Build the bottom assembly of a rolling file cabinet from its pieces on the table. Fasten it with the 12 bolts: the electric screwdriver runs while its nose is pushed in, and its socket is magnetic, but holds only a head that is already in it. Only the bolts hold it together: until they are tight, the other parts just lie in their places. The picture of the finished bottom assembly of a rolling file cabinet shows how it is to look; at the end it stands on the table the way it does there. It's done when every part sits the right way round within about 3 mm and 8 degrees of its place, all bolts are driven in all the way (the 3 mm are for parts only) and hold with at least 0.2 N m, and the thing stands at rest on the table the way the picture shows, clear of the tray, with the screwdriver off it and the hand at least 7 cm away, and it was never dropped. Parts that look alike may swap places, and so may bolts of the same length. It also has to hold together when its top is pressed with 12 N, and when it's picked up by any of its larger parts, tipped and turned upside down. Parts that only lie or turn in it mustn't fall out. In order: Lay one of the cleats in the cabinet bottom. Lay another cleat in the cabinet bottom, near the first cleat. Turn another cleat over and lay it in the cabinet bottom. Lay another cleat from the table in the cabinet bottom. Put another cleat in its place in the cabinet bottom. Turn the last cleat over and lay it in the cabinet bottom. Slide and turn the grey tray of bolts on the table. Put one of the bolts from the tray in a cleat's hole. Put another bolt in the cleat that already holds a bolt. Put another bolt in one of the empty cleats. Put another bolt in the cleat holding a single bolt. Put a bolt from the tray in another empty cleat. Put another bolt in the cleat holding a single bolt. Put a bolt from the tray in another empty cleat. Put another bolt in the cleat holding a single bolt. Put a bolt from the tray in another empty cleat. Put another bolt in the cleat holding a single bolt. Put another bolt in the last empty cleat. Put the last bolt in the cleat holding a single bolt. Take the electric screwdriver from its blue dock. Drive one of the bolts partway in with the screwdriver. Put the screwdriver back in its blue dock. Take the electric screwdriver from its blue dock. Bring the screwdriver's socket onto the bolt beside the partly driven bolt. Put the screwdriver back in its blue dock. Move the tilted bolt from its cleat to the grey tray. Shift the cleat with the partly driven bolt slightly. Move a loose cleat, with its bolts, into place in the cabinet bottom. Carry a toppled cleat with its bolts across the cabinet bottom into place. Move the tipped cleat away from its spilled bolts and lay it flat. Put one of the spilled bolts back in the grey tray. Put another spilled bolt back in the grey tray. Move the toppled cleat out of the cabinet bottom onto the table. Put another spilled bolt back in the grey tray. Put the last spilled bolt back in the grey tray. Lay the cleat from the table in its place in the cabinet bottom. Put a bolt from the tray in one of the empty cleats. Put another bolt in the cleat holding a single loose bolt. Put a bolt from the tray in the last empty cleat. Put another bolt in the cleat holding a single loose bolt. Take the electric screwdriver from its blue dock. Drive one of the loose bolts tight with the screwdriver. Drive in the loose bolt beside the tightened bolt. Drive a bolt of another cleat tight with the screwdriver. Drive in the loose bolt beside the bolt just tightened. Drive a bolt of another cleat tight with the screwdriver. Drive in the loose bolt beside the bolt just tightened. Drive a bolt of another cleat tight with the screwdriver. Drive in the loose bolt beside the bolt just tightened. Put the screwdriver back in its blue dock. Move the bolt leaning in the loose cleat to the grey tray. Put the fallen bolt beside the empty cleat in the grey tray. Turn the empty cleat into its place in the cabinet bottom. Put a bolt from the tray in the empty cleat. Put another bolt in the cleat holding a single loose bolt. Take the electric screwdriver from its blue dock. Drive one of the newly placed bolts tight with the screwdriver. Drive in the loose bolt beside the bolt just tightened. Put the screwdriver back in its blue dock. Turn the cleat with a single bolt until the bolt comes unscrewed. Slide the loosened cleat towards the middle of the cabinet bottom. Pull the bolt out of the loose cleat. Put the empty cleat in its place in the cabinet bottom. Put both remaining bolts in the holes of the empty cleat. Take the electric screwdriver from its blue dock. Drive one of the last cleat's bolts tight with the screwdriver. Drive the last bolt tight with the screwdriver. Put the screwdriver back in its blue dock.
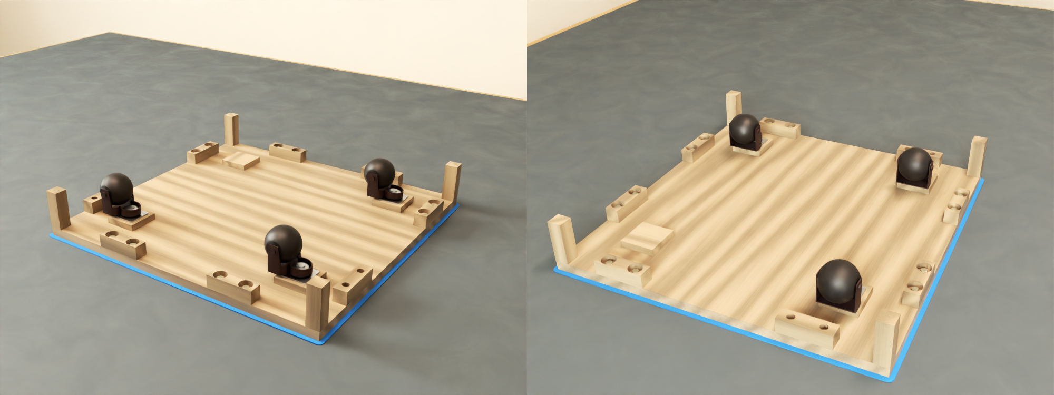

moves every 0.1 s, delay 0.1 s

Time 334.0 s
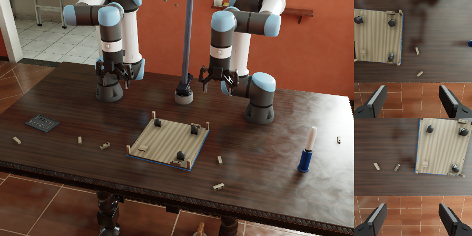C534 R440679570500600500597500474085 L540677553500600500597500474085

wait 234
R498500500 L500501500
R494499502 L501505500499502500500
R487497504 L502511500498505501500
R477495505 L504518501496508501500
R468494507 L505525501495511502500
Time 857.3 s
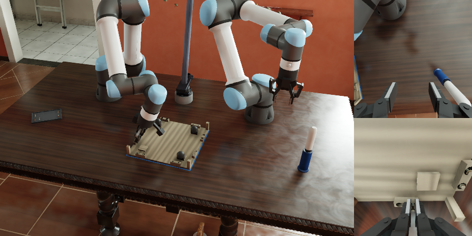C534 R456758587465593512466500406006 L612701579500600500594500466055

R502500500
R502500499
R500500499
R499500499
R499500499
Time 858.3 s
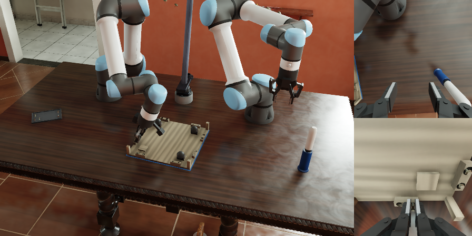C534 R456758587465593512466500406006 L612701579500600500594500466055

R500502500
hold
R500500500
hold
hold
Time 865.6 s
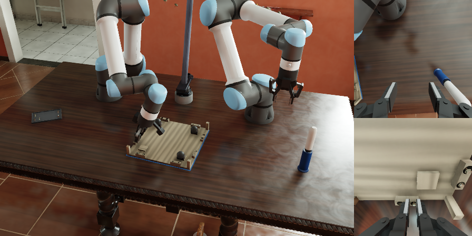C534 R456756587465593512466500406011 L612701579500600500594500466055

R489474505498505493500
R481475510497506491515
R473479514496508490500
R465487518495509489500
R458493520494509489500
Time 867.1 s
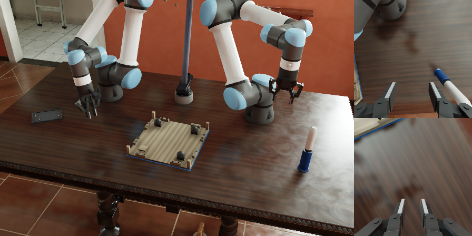C534 R395742618518596480428499430026 L612701579500600500594501466055

R453501523491508492500
R452501523491508492500
R452500522491509493500
R451499523491509493500
R451499523491509493500
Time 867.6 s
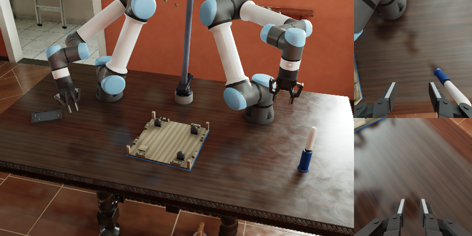C534 R370743631527587459418499443026 L612701579500600500594500466055

R452499524490509493500
R453500524490508494500
R452500524490509494500
R453500523489509494500
R455502522489509495500
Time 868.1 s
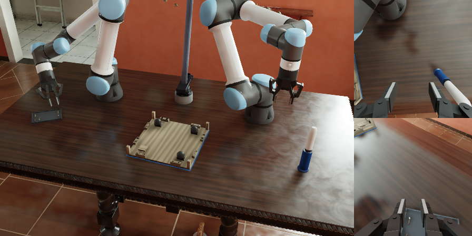C534 R344742644529574439409500458026 L612701579500600500594501466055

R458507520489509496500
R465516517488509496500
R473523512489508497500
R482527508490507497500
R490525505492506498500
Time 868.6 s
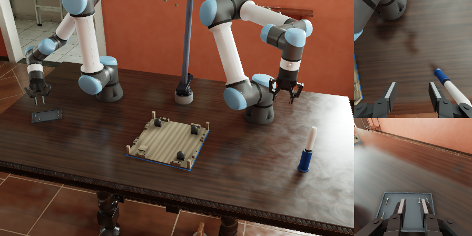C534 R325750653523556421404500472026 L612701579500600500594501466055

R495519502495505499500
R498512500498503500500
hold
hold
R500500500
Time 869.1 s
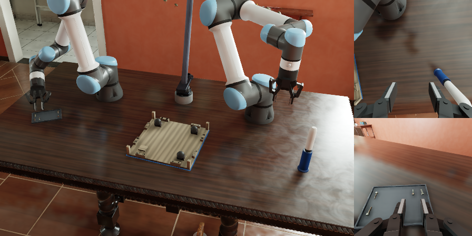C534 R323757654519550416403500477026 L612701579500600500594500466055

R500500500500500500500
hold
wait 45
R500501498500500500485
R501502495
R502503490
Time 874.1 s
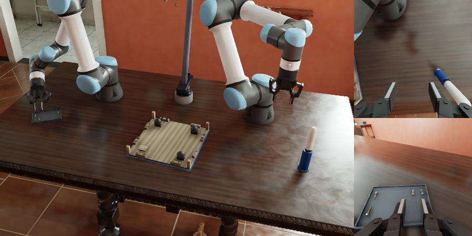C534 R323757653519550416403500477015 L612701579500600500594500466055

R504504484
R505505481
R504506481
R503507485
R502508491
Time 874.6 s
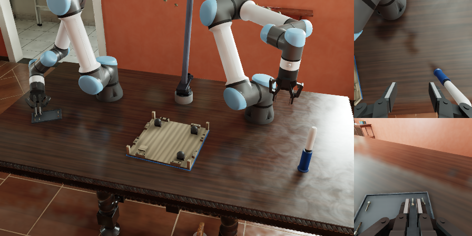C534 R325760645520550416403500477011 L612701579500600501594500466055

R501507496
R500505499
hold
hold
hold
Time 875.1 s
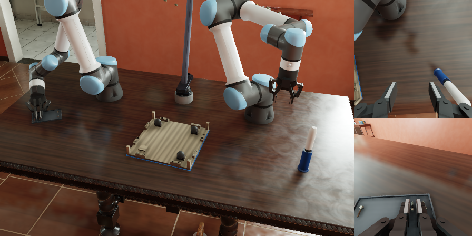C534 R325763643519550416403500477011 L612701579500600500594500466055

hold
R500501500500500500489
hold
hold
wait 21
R501499500
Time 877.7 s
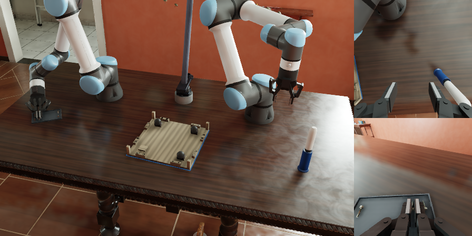C534 R325763643519550416403500477006 L612701579500600500594500466055

R501497500
R503493499501499500500
R508490498502498500500
R515488495505497501500
R525486491507495502500
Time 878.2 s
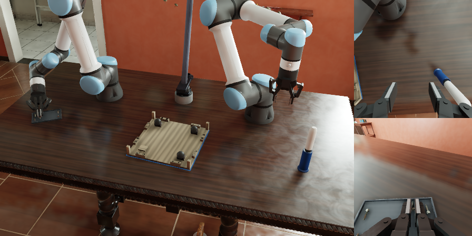C534 R328759642521553418403500475006 L612701579500600500594500466055

R534486487510493503500
R542487485512491504500
R546489484513489505500
R548490484514489505500
R547492484514489506500
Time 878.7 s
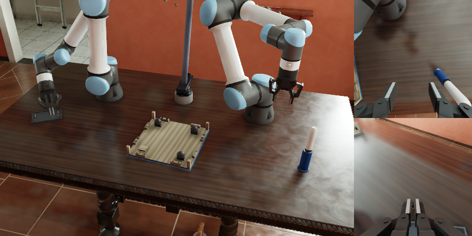C534 R348753635527570434408499461006 L612701579500600501594500466055

R547493483513489506500
R547494483512490507500
R547494484512490507500
R548494483512490508500
R548494482512489508500
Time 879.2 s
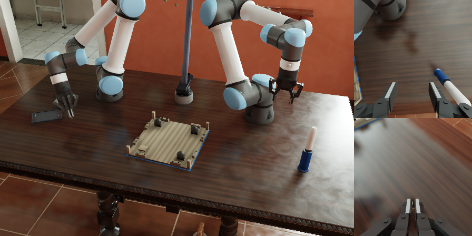C534 R377749624526588461418500443006 L612701579500600501594500466055

R548495482511489508500
R548496483510490509500
R548496483510490510500
R549498484510490509500
R549499483510489509500
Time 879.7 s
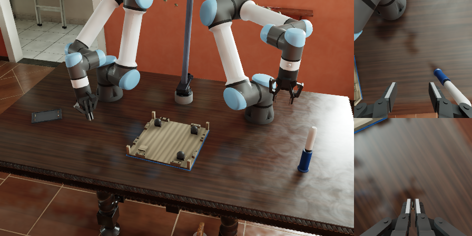C534 R403747615514598486430500428006 L612701579500600501594500466055

R548500482509489510500
R548501481509490511500
R547503483508490511500
R547504484508489511500
R549505483507489511500
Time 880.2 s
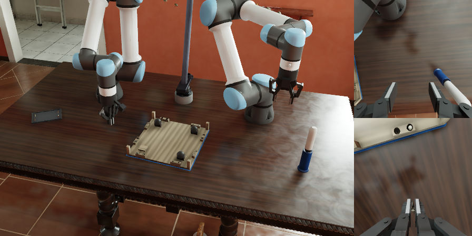C534 R429747605494600503446499416006 L612701579500600500594500466055

R549506481507490512500
R548507481507490512500
R544507483506491511500
R538506485504492510500
R528504489503494508500
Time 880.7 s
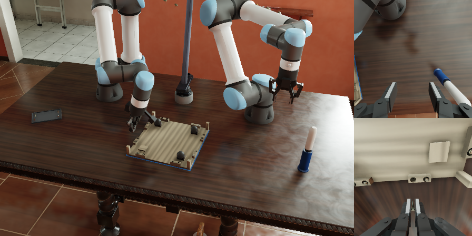C534 R453751596470595512462499408006 L612701579500600500594500466055

R519502493502496505500
R510501496501497502500
R504501498
R501501500500500500500
R500500500
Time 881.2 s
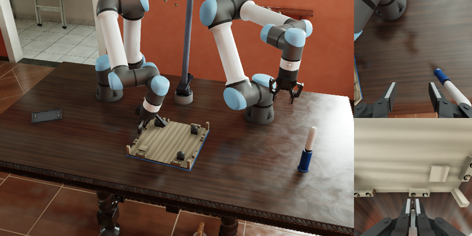C534 R459752593465593512466500406006 L612701579500600500594500466055

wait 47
R500501500
R499503500
R499505500
R499505500
R499505500
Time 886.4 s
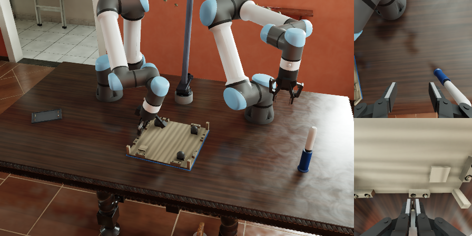C534 R459753593465593512466500406006 L612701579500600500594500466055

R500505500
R500506500
R500506500
R499506499
R499505499
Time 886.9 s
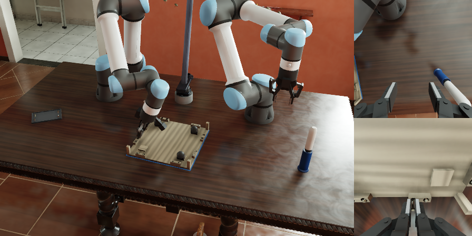C534 R458756593465593512466500406006 L612701579500600500594500466055

R500505500
R500505500
R500505500
hold
hold
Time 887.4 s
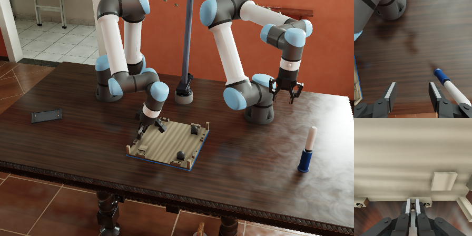C534 R458759593465593512466500406006 L612701579500600500594500466055

hold
hold
hold
hold
R500500500500500500514
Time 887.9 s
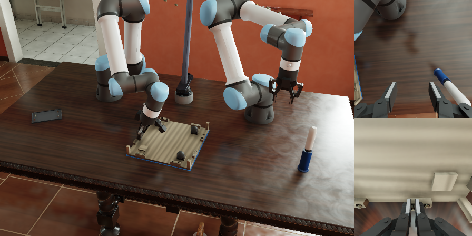C534 R458759593465593512466500406006 L612701579500600500594500466055

R500500500500500500505
hold
hold
hold
hold
